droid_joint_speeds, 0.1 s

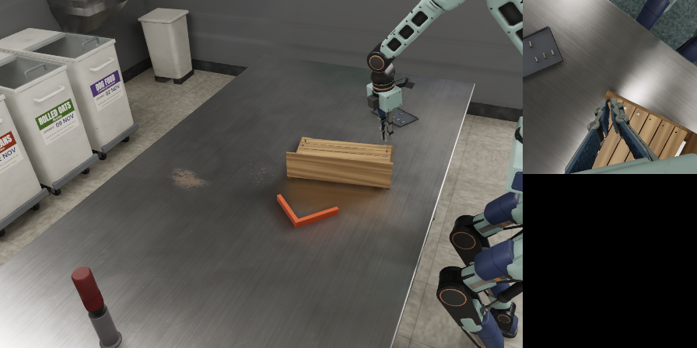R joints -19 36 -25 111 9 43 118, 457 -44 64, -12 -14 -98, -79 61 1, 6. Torso joints 306. Base. Camera 193 1237 859, 41 -70 -59, -88 -46 -6

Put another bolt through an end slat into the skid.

[0.05, 0.10, 0.13, -0.04, -0.12, -0.04, 0.17, 1.00, 0.002, 0.000, 0.000, 0.00]
